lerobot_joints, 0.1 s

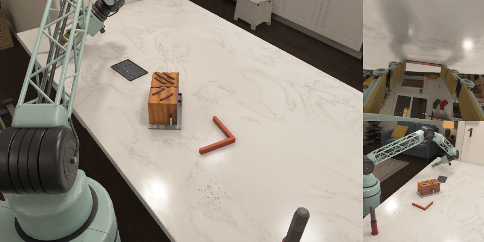R joints -15 66 64 50 78 -132, 849 488 28, -43 66 -61, -84 -54 -1, 98. Torso joints 11. Base. Camera -384 -426 822, 73 20 -65, 26 -97 0
{"j1.pos": -15.1, "j2.pos": 65.9, "j3.pos": 64.2, "j4.pos": 50.1, "j5.pos": 78.0, "j6.pos": -132.0, "grip.pos": 56, "t1.pos": 11.5, "forward.pos": 0.0, "left.pos": 0.0, "turn_left.pos": 0.0}

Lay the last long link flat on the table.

{"j1.pos": -15.2, "j2.pos": 65.9, "j3.pos": 64.2, "j4.pos": 50.0, "j5.pos": 77.8, "j6.pos": -131.9, "grip.pos": 64, "t1.pos": 11.5, "forward.pos": -0.1, "left.pos": 0.0, "turn_left.pos": 0.0}
